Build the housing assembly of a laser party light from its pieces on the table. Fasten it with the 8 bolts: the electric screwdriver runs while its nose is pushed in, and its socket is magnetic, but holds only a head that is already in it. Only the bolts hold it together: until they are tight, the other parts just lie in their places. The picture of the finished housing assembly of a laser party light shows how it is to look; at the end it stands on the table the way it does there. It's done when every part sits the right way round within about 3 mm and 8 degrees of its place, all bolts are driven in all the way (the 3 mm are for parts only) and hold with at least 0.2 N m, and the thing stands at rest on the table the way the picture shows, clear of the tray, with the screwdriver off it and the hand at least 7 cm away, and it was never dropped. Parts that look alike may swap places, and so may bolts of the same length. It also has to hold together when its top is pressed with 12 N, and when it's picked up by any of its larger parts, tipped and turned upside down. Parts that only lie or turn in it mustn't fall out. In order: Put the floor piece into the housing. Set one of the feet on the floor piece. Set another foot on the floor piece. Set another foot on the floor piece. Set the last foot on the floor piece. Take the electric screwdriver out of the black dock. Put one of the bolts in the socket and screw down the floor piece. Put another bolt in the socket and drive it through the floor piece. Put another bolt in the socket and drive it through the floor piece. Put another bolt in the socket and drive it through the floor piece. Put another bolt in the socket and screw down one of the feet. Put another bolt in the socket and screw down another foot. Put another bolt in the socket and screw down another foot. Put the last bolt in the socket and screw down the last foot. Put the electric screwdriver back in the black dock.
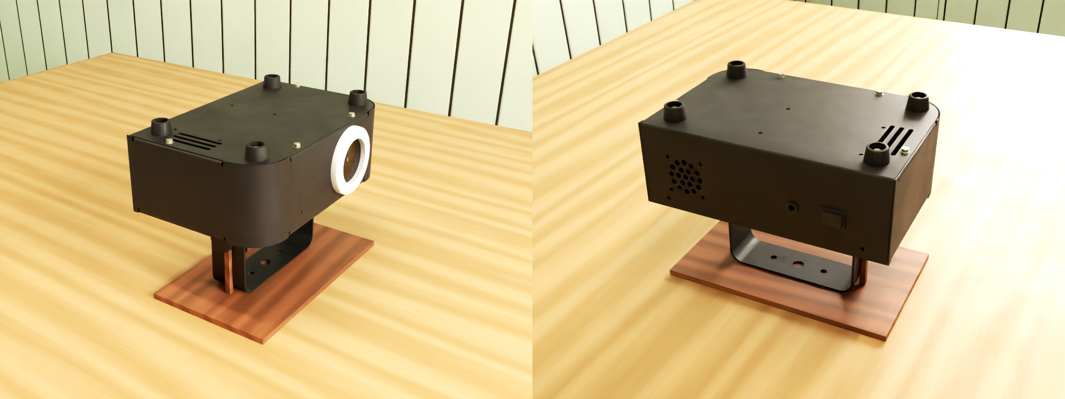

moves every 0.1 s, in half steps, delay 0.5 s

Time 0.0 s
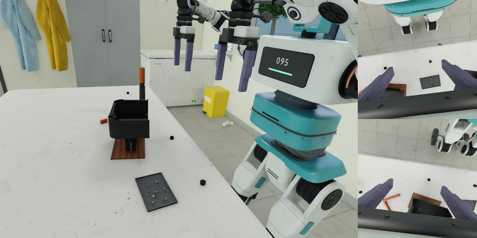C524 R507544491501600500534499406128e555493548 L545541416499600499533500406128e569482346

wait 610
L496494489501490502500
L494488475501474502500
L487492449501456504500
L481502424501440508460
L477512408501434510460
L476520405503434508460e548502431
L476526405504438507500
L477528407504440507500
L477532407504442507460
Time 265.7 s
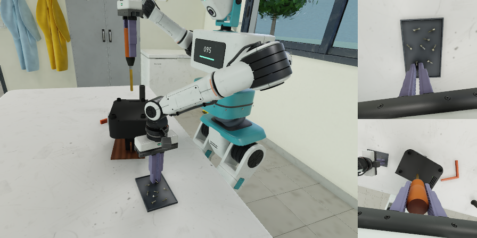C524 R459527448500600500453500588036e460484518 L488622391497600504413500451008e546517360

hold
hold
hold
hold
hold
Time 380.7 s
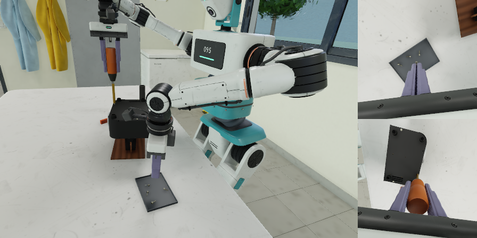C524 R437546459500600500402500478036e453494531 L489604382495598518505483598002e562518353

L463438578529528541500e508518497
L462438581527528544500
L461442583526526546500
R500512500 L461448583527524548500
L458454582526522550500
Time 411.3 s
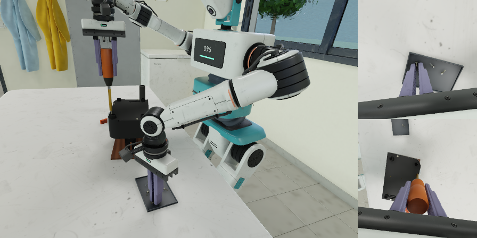C524 R440544435500600499403500478036e459493506 L491622369503600504427500568008e554520356

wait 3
R501496497
hold
R502498499
R503498501
hold
R501498502
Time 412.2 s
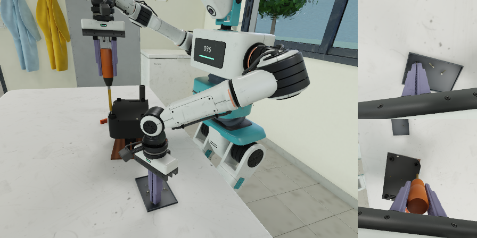C524 R440544434500600500403500478036e459493506 L491622370503600504427500568002e554520356

R499498503
hold
R498500501
hold
R499500498502500499500
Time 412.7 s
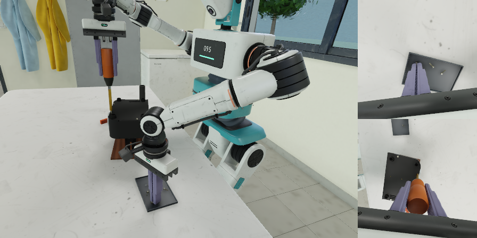C524 R440544434499600500403499478036e459493506 L491622370503600504427500568002e554520356

hold
hold
hold
hold
hold
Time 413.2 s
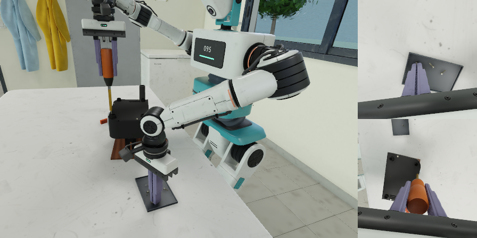C524 R440544435500600499403500478036e459493506 L491622370503600504427500568002e554520356

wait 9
R500500500 L502498499
R502502499 L502488499e503488501
R502506499e501498504 L498466507505506503500
R502508499 L491440518511518509500
R501510502 L484424533520532516500
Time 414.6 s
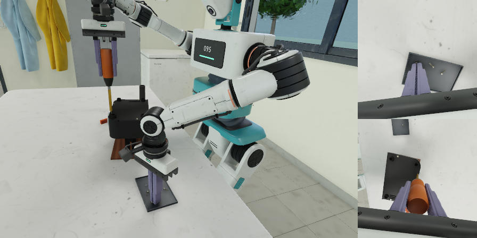C524 R440544434500600500403500478036e459493505 L491622370503600504427500568002e554520356

R501512502 L479424551527546523500
R498512501 L471422563530552528500
L469426572530554532500
R500510500 L466428575527554537500
R500510500 L465430577527552542500
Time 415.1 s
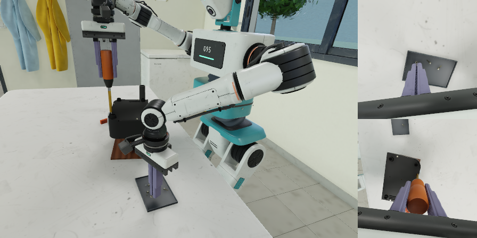C524 R440545434500600500403500478036e459493506 L490614371500600508431495572002e557515355

L465432577526550544500
L466434579522548547500
L462436582522544552500
R501510502 L461440585521542554500
L462444587517540557500
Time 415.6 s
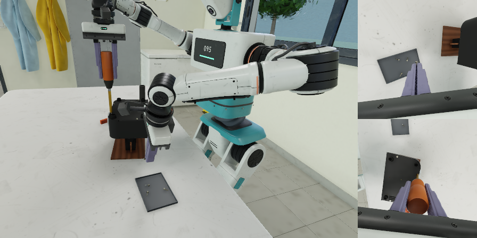C524 R440546434500600500402500478036e458494506 L483594388484592536478461589002e567516352

L462448587515536563500
R500510500 L462456587514532567500
L463466589514530567500e478558510
L461482589512524568500
R500510500 L457500586512520568500
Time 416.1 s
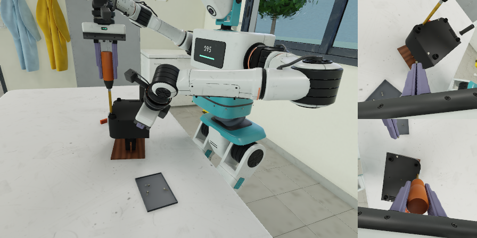C524 R440546434499600500402499478036e458494506 L473576410468570564538448576002e568523352

L467516570510514554500
L476526548505506534500
R500510500 L487520525502502518500
L495510510
hold
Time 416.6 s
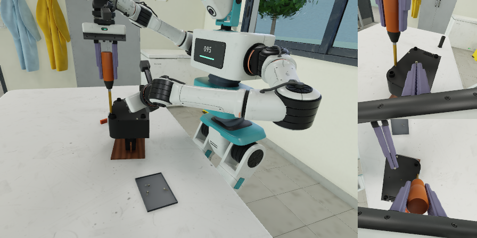C524 R440546434499600500402499478036e458494506 L463566434457538582582478553002e563538354

R499510503
hold
hold
R500510500
hold
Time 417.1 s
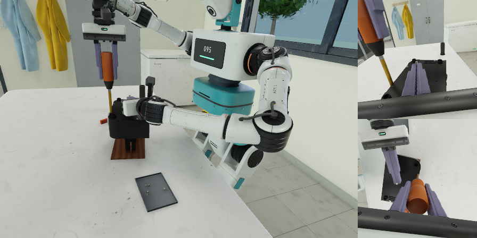C524 R440547434499600500402499478036e458494506 L458570445454520587588501547002e558553360

hold
hold
hold
R500510500
hold
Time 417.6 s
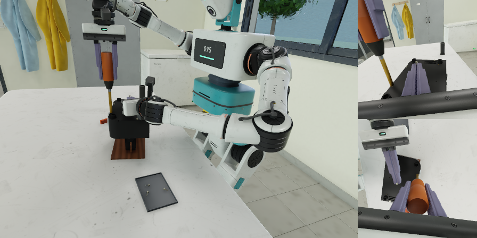C524 R440547434500600499402500478036e458494506 L458570445454520586588501547002e558553360

hold
R501510502
hold
hold
R498510501
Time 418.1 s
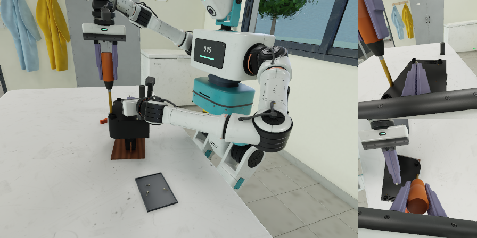C524 R440547434500600500402500478036e458494506 L458570445454521586588501547002e558553360

hold
hold
hold
hold
hold
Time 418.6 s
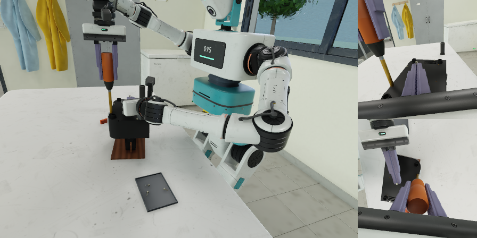C524 R440547434499600499402499478036e458494506 L458570445454521586588501547002e558553360

hold
hold
hold
hold
hold
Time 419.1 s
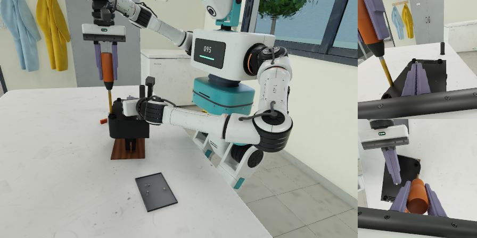C524 R440547434500600500402500478036e458494506 L458570445454521586588501547002e558553360

hold
hold
hold
hold
hold
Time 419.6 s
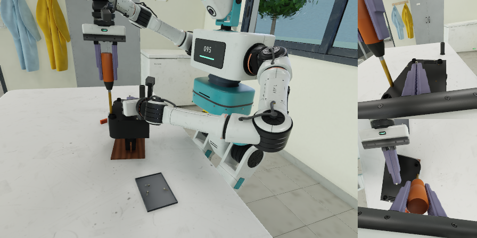C524 R440547434500600499403500477036e458494506 L458570445454521586588501547002e558553360

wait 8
R500506500
R500502500
R501492502
R501474504500506500500
R505454509500518500500
R515434518500540500500
R524434528500562500500
R531438536500576500500
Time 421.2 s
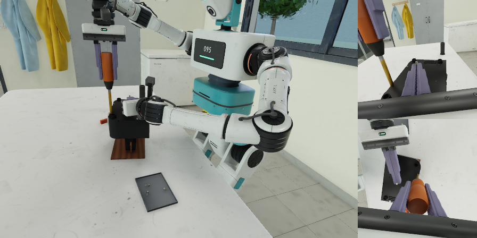C524 R440547434500600500402500478036e458494506 L458570445454521586588501547002e558553360

R539446540500584500500e514456542
R543454538500588500500
R543464532502588499500
R542482519502584499500
R539498508500570500500
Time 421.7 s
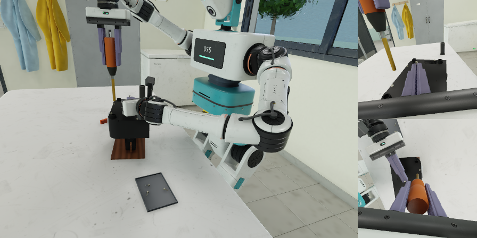C524 R444533439500600500401500514036e460488509 L458570445454520587588501547002e558553360

R527508499500544500500
R513512496499522498500
R505510496
R500504500
R500500500
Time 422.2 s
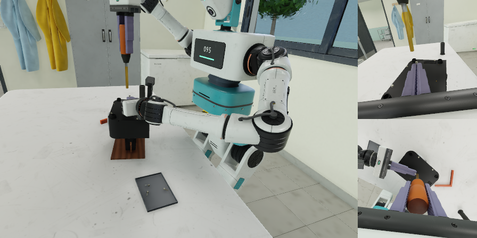C524 R456525448499600501440499580036e464478519 L458570445454520587588501547002e558553360

hold
hold
hold
hold
hold
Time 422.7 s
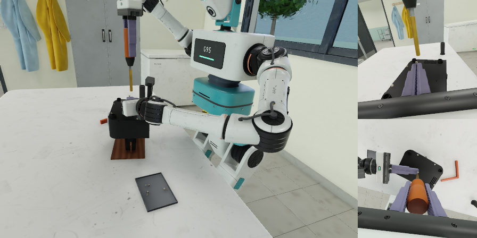C524 R458527447500600500453500588036e464477520 L458570445454521586588501547002e558553360

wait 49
R498502501
R496506499
R493512498e500500500
R492516496
R495514497500496500500 L502498499
R498510501500490500500
R501506502500468500500
R501502502500440500500
R498502501500420500500
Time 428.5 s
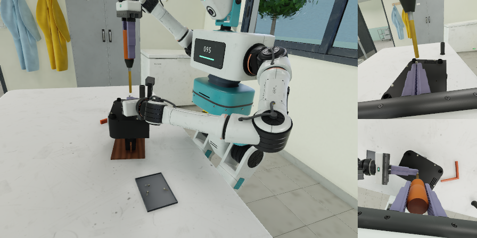C524 R457529447500600500453500588036e464477520 L458570445454521586588501547002e558553360

R498502501500408500500
R498502501500402500500
R500500500500402500500e491514499 L500496500
R500502500500414500500
R501502502500432500500
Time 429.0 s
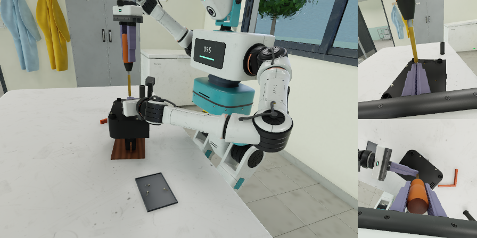C524 R457532447500600500432500574036e462480520 L458571445454521586588500547002e558553360

R501502502500458500500
R500500500500484500500
R502500499500496500500
hold
hold
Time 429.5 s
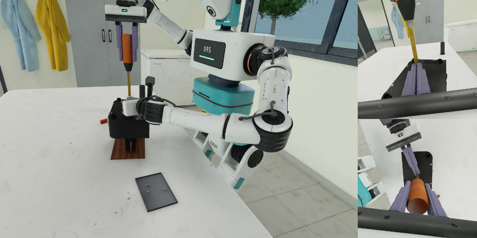C524 R456532446500600500400500496036e459485519 L458570445454521586588501547001e558553360

hold
hold
hold
hold
hold
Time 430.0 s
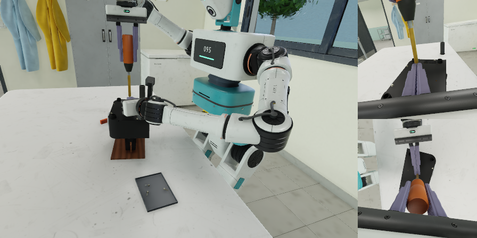C524 R456532446500600499403500477036e459486519 L458570445454521586588501547001e558553360

hold
hold
hold
hold
hold
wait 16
